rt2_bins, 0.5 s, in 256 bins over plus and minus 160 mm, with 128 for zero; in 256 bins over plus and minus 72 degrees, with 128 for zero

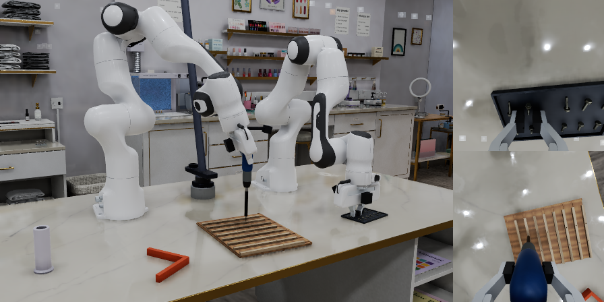R 390 -64 228, 11 33 -94, 94 -34 -1, 35. L 513 324 18, 0 0 -100, -2 100 0, 10. Camera 1574 -923 509, -82 54 -17, 55 84 1

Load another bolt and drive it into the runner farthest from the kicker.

0 128 128 128 128 128 128 254 128 128 126 128 128 128 224
